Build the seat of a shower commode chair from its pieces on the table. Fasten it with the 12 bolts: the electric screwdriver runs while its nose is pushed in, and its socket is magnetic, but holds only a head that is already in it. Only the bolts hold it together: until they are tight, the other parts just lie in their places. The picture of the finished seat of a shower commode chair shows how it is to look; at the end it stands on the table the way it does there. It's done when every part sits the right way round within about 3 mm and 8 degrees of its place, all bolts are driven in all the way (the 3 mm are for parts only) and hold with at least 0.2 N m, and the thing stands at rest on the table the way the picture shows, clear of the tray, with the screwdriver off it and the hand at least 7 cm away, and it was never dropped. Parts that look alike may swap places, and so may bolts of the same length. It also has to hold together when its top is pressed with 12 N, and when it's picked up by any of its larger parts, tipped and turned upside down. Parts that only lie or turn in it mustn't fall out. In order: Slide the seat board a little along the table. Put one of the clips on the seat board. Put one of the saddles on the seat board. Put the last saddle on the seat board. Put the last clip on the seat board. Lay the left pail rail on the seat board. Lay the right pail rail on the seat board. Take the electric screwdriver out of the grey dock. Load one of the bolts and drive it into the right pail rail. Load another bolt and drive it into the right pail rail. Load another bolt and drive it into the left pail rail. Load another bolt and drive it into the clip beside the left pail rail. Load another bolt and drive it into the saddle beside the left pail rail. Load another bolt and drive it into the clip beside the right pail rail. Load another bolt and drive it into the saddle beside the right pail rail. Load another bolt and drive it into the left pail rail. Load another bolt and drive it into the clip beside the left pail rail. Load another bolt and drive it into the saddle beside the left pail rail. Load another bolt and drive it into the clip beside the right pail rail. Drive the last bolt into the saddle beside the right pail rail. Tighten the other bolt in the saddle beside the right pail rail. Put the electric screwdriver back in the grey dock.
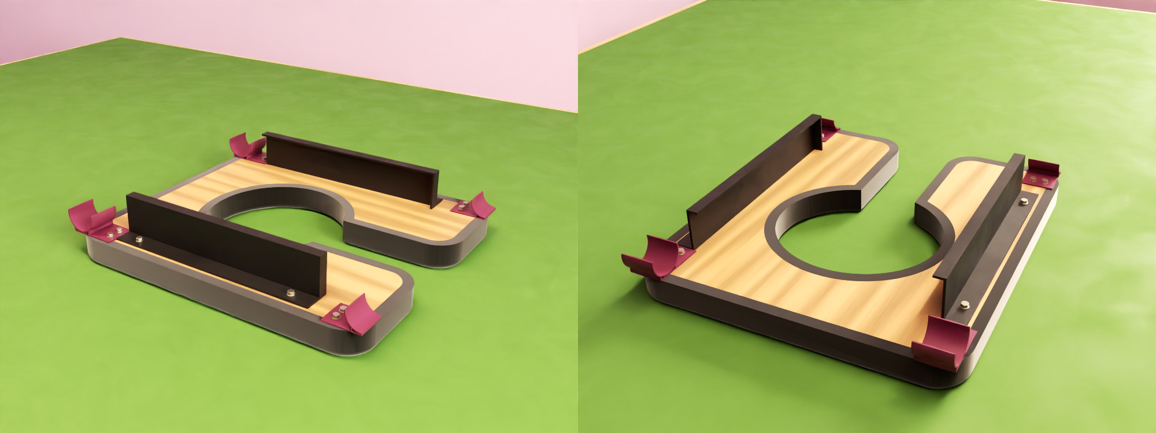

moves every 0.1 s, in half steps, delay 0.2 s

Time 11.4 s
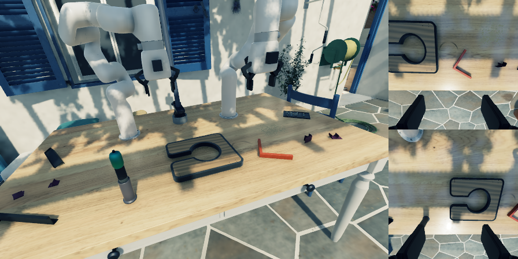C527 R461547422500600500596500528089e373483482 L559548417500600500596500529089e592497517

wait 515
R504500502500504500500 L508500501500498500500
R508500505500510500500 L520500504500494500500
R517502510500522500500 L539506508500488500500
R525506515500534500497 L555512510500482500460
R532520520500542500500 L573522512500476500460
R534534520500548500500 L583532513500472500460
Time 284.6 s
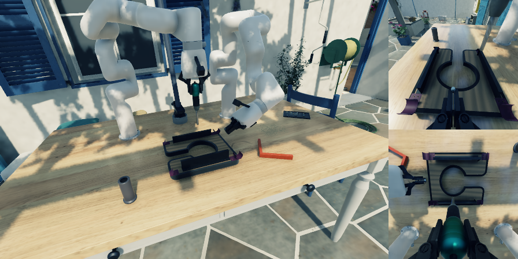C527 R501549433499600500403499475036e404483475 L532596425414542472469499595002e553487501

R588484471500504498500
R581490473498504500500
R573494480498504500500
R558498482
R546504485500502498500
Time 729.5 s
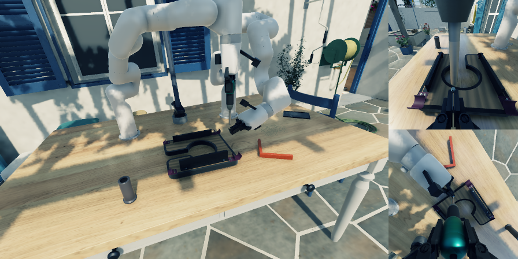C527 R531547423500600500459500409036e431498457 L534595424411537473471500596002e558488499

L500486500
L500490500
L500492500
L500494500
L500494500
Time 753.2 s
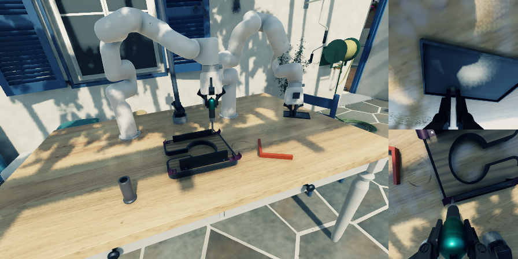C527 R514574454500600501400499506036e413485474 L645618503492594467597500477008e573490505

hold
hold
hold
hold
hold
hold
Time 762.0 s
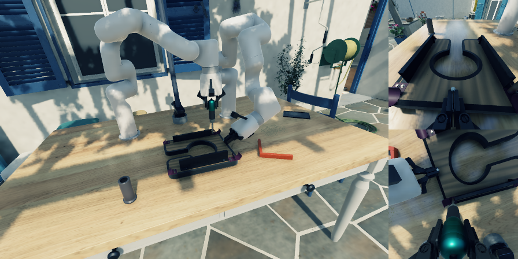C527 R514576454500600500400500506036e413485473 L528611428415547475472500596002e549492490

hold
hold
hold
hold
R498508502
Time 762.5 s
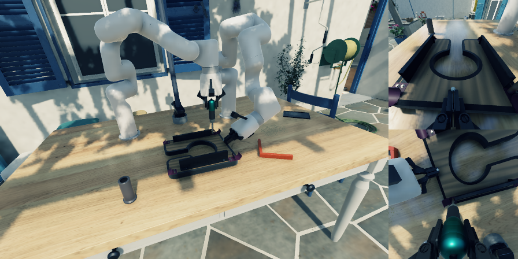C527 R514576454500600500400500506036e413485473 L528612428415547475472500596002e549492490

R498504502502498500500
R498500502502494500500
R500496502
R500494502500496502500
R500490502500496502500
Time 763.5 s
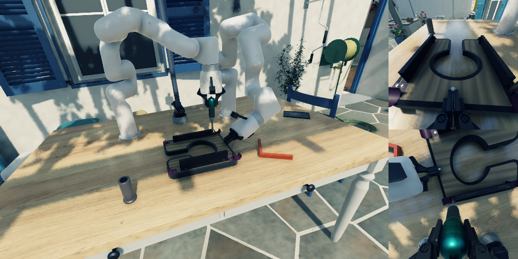C527 R514573454499600500400499502036e413485474 L528611428415547475472500596002e549492490

R500496500
hold
hold
hold
hold
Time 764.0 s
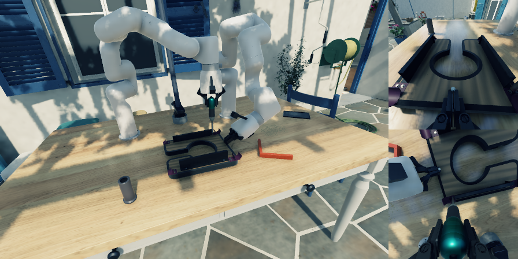C527 R514573454499600500400499502036e412485474 L528611428415547475472500596002e549492490

hold
hold
hold
hold
hold
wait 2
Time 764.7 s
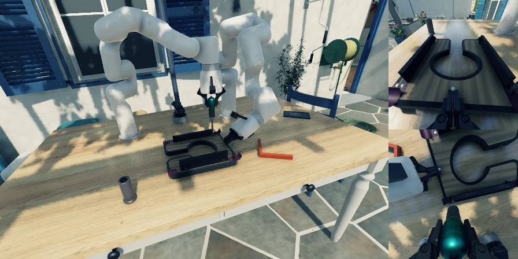C527 R514573454499600500400499502036e412485474 L528611428415547475472500596002e549492490

hold
hold
hold
hold
hold
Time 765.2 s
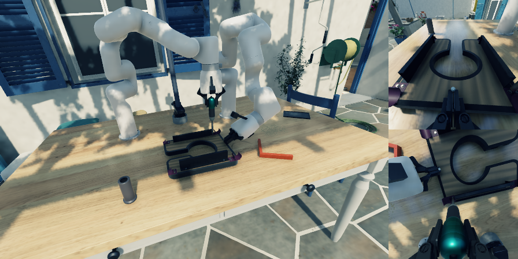C527 R514573454499600500400499502036e412485474 L528611428415547475472500596002e549492490

hold
hold
hold
hold
hold
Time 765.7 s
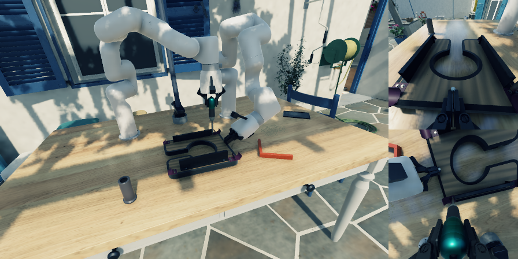C527 R514573454499600500400499502036e412485474 L528611428415547475472500596002e549492490

hold
hold
hold
hold
hold
hold
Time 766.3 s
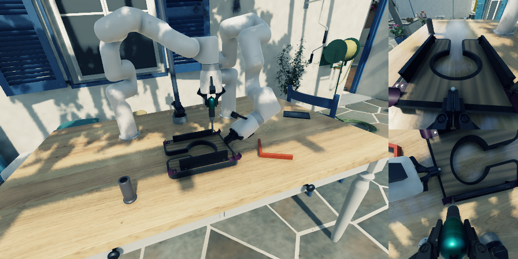C527 R514573454499600500400499502036e412485474 L528611428415547475472500596002e549492490

hold
hold
hold
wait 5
R500494500 L500502502
R500484502 L500496502
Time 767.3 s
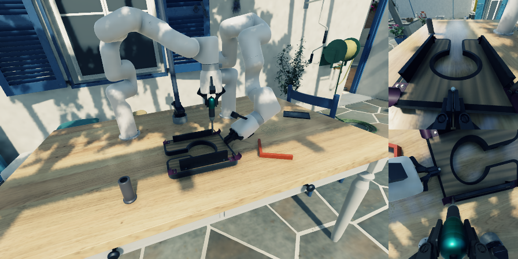C527 R514573454499600500400499502036e412485474 L528611428415547475472500596002e549492490

R500468504 L500486500
R499450506 L502472498
R502438500 L506460497500500498500
R509430487 L511450493500500496500
R518430468 L515446488501500494500
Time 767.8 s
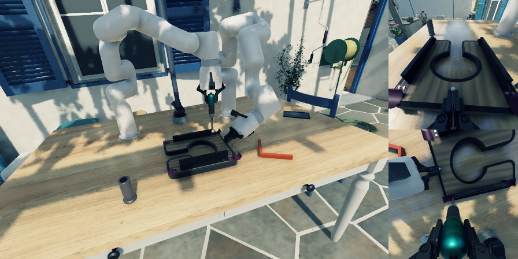C527 R514564455500600500400500502036e410484475 L528606428416547475471500596002e550489495

R526438445 L520454484503500494500
R534452429 L522468484503500494500
R539460420 L520478484501500494500
R539468420 L513490489501500494500
R536480426 L507498495
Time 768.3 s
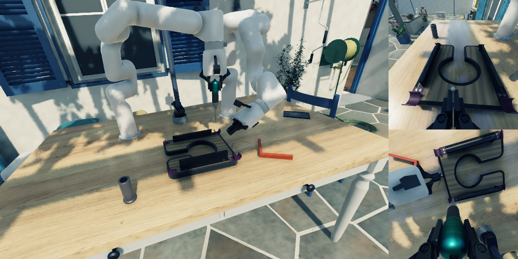C527 R520550442499600500400499502036e419488469 L533596425418552475471500596002e551485504

R533492437
R528500451498500500500
R520502462
R515502477
R510502485
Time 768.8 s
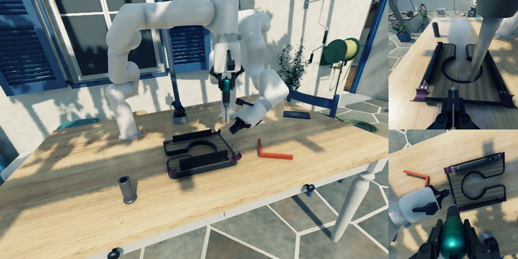C527 R528547425499600500400499502036e430497460 L534595424419554475471501596002e551485505

hold
hold
hold
hold
hold
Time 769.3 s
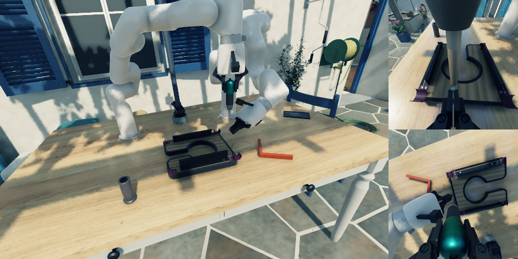C527 R530547423499600500400499502036e432498460 L534596424419553475471501596002e551485505

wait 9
L498496500
L496488502
L496484502
L498486500
L500488500
L500490500
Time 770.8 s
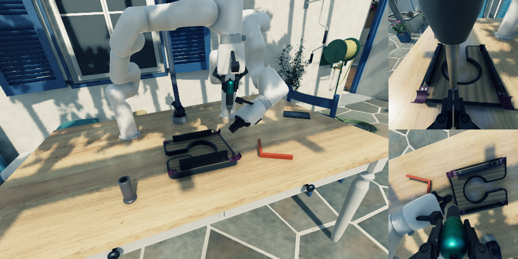C527 R530547423499600500400499502036e432498460 L534593424419554475471501596002e551485507

L500492500
L500494502
L500494500
hold
hold
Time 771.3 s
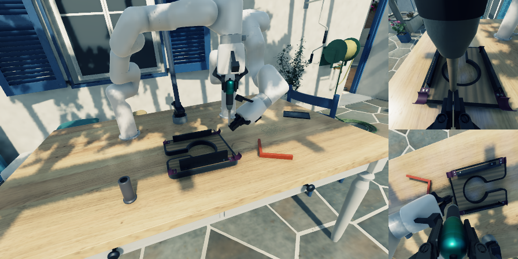C527 R530547423499600500400499502036e432498460 L534591424419554475471501596002e552484509

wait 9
L500498500500500502500
hold
R502500500500492500500
R500500500500472500500
R500500500500454500500
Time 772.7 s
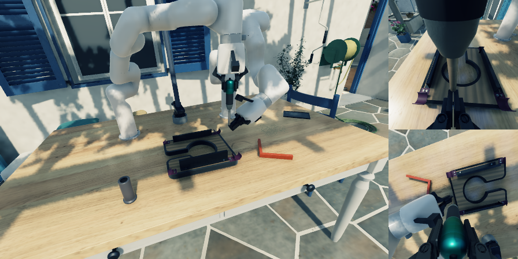C527 R530547423499600499400499497036e432498459 L534591424419553475471500596002e552484509

R500500500500446500500
R500498500500444500500
R500498500500444500500
R500498500500452500500
R500498500500474500500
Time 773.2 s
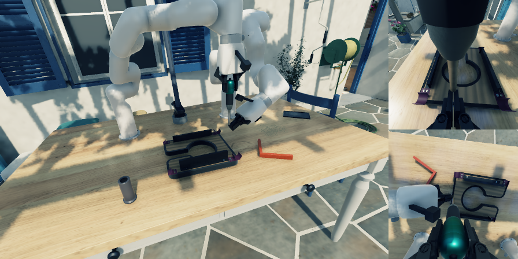C527 R530547423499600499412499453036e431498459 L534591424419553475471500596002e552484509

hold
hold
R500498500500500500500
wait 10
L500500500500500500514
hold
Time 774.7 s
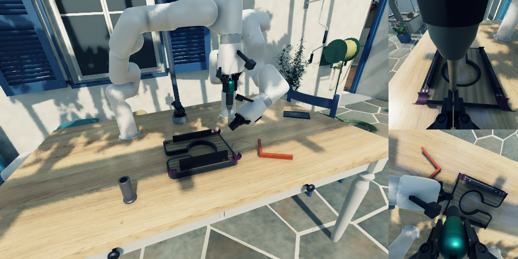C527 R530547423499600499418499443036e431498458 L534591424419553475471500596002e552484509

hold
L502498500500500500495
R498498500 L508496503500500498500
R496498502 L517490506
R488496503 L529486509501500494500
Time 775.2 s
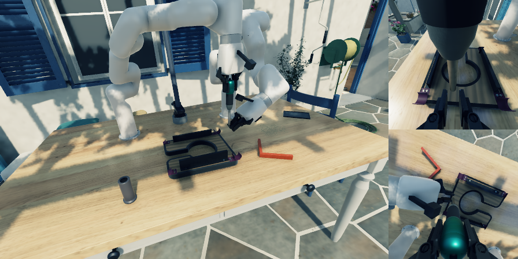C527 R530547423499600499418499443036e431498458 L535590424419554475471501596014e552484509

R471494509 L549482513506500485500
R450494513 L565480515509500475500
R427498522 L583480517510500463500
R409502526 L586482520513502457500
R398504531 L585482517513500457500
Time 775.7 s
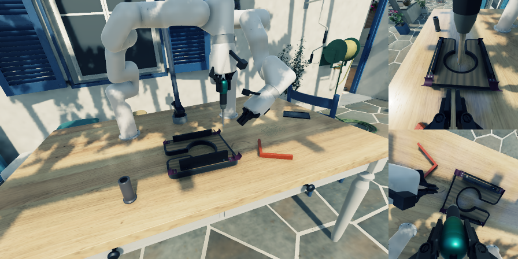C527 R520547426499600499418499443036e420490463 L548586428430568478471500596007e554482519

R394508533502500500500 L569486516512500461500
R396510533 L547492511509500473500
R394508531 L530494505506502483500
R400506533 L514498504
R398510531
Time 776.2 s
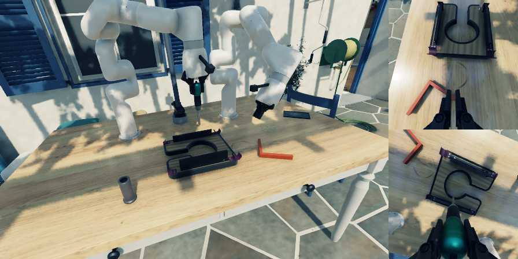C527 R489550435500600499418500443036e396482482 L565583432453587486471500596007e555482527

R398510531
R402514529
R406522530
R419530525
R440542517
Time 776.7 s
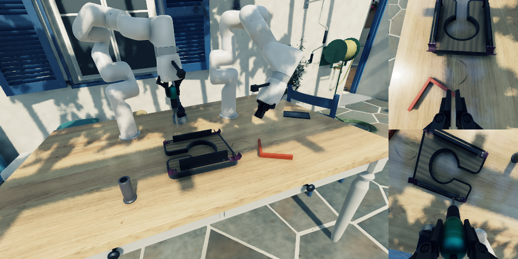C527 R465554443500600499418500443036e375486501 L565583432453587486472500596007e555482527

R457548507
R476552499
R493544493
R499538494
R501528494
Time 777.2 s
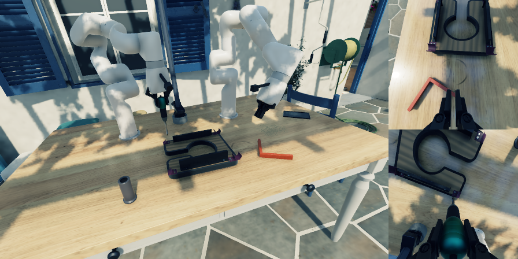C527 R455567444500600500418499443036e369489506 L565583432453587486472500596007e555482527

R501516494
R500508496
hold
hold
hold
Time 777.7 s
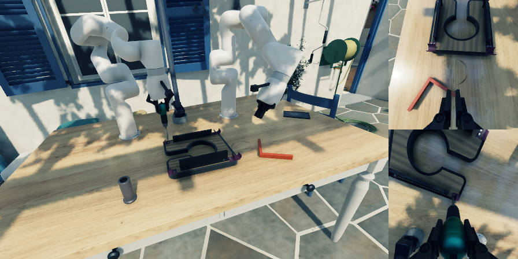C527 R455572443500600499418499443036e371488505 L565583432453587486472500596007e555482528

hold
hold
hold
hold
hold
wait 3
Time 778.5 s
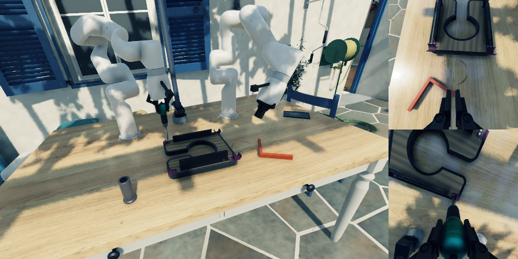C527 R455572443500600499418499443036e371488505 L565583432453587486471500596007e555482528

hold
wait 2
R500500500
R500504500
R500506502
R500504502
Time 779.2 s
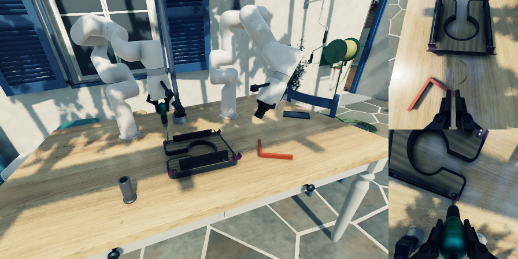C527 R455572443500600499418499443036e371488505 L565583432453587486472500596007e555482528

R500502500
hold
R500502500
R502502500
R502504500
